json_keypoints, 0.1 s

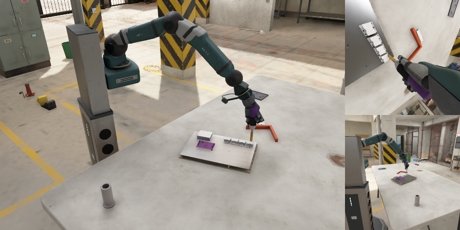R 467 -619 152, -11 -84 -53, 75 28 -60, 0, tips 71 93 78, 22 49 85, 5 41 73. Base. Camera -382 -1406 815, 41 78 -48, 87 -49 -4
{"arm": {"points": [480.1, -518.1, 215.8, 459.8, -621.8, 158.1, 474.9, -616.2, 146.1], "thumb": [70.9, 93.1, 77.6], "index": [21.8, 48.5, 85.2], "middle": [4.7, 41.4, 72.7]}, "base": [0.0, 0.0, 0.000]}

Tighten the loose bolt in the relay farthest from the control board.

{"arm": {"points": [480.5, -518.4, 213.3, 460.0, -622.0, 155.4, 475.0, -616.3, 143.5], "thumb": [63.6, 96.2, 79.4], "index": [21.9, 47.2, 79.4], "middle": [5.5, 42.8, 65.7]}}
